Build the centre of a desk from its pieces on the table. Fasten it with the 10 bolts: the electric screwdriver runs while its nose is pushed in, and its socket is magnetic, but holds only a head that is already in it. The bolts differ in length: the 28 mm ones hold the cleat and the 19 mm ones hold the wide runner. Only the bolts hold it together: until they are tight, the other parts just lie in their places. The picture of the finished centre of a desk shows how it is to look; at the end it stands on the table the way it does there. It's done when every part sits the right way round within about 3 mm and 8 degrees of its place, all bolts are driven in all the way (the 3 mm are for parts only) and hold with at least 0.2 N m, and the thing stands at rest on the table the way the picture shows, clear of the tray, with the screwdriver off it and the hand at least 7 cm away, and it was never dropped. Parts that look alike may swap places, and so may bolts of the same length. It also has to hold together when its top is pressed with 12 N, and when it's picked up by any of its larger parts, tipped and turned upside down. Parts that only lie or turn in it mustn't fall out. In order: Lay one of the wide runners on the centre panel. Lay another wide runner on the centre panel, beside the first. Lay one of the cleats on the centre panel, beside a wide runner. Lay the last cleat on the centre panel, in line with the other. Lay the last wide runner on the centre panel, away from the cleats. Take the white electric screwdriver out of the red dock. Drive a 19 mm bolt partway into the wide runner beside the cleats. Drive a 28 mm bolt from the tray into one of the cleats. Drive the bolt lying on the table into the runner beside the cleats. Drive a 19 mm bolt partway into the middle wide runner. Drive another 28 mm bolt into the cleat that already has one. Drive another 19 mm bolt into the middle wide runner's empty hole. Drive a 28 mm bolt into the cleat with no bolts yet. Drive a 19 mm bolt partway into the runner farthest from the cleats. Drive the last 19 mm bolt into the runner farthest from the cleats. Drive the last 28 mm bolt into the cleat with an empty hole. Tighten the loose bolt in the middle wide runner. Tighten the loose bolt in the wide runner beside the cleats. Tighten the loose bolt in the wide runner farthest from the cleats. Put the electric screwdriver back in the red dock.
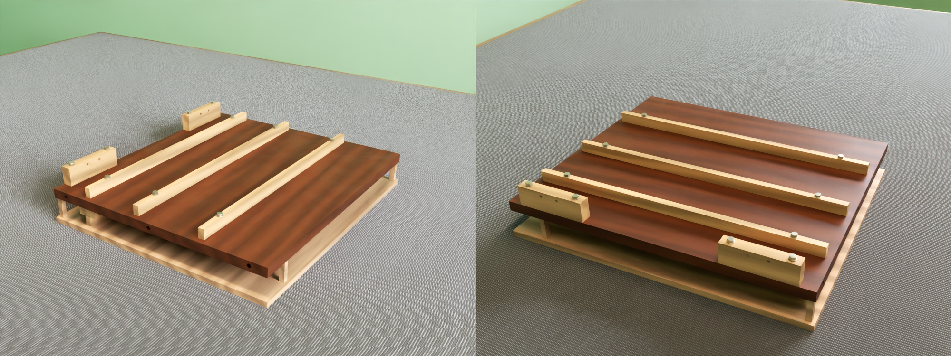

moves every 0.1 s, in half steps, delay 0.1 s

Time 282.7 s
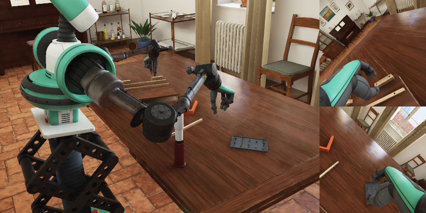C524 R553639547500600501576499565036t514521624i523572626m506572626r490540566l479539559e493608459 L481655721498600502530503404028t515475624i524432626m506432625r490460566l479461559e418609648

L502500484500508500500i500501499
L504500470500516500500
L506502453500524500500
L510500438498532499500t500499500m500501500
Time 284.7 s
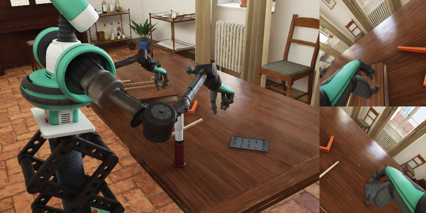C524 R553639547500600501576500565036t514521624i523572626m506572626r490540566l479539559e493608459 L493655654501600502423501436022t515472625i524435625m506435625r490460566l479461560e391628648

L520506426498538499500
L519504428500536500500
L519504430500536500500
L518506432500538500500
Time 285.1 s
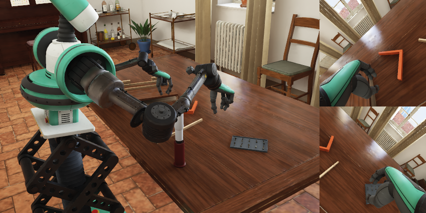C524 R553639547500600501576499565036t514521624i523572626m506572626r490540566l479539559e493608459 L497656639501600501409501459022t515472625i524435625m506435625r490460566l479461560e393629646

L515508433498538499500
L513508433498536499500e516500497
L515508429498536499500
L515508429500538500500
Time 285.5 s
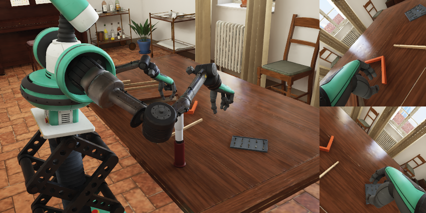C524 R553639547500600501576499565036t514521624i523572626m506572626r490540566l479539559e493608459 L501658624501600501401501485022t515472625i524435625m506435625r490460566l479461560e396630644

L515504429500538500500
L517504429499536502500
L519506428497536501500
L519506428498538499500
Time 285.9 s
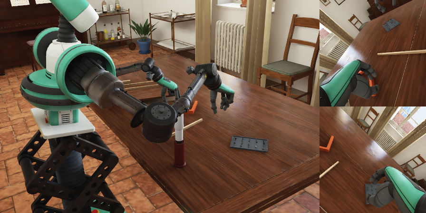C524 R553639547500600501576499565036t514521624i523572626m506572626r490540566l479539559e493608459 L504660609500600500401500513022t515472625i524435625m506435625r490460566l479461560e402630642

L518504426498538499500
L519504424500538500500
L519504424500536500500
L515504427500536500500
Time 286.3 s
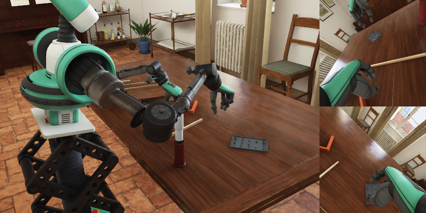C524 R553639547500600501576499565036t514521624i523572626m506572626r490540566l479539559e493608459 L508661593500600500408500540022t515472625i524435625m506435625r490460566l479461560e410630637

L515504429498536499500
L514504431498536499500
L513504433498536499500
L512512443500530500500
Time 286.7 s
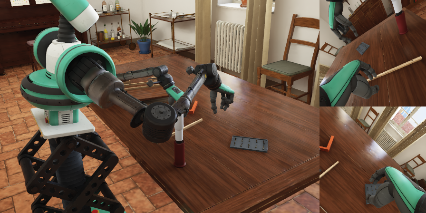C524 R553639547500600501576499565036t514521624i523572626m506572626r490540566l479539559e493608459 L512662578500600500422500563022t515472625i524435625m506435625r490460566l479461560e419629631

L507520456500522500500
L504526472500514500500
L501526485
L499524496498502499500
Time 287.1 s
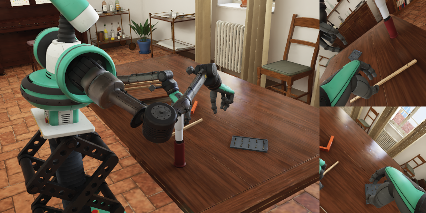C524 R553639547500600501576499565036t514521624i523572626m506572626r490540566l479539559e493608459 L513666570499600500432500574022t515472625i524435625m506435625r490460566l479461560e424629625

L500516500
L499508502
hold
hold
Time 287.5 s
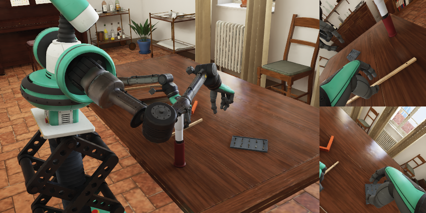C524 R553639547500600501576499565036t514521624i523572626m506572626r490540566l479539559e493608459 L513669570500600499433500574022t515472625i524435625m506435625r490460566l479461560e424630624

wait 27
L500504500
L502508501
L502510501
L502510501
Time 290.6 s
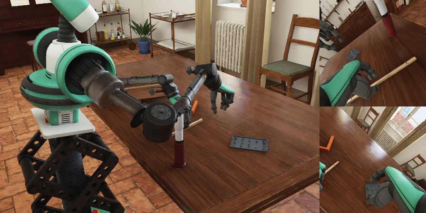C524 R553639547500600501576499565036t514521624i523572626m506572626r490540566l479539559e493608459 L513670570500600499433500574022t515472625i524435625m506435625r490460566l479461560e424630624

L500512500
L501512498
L501510498
L500510500
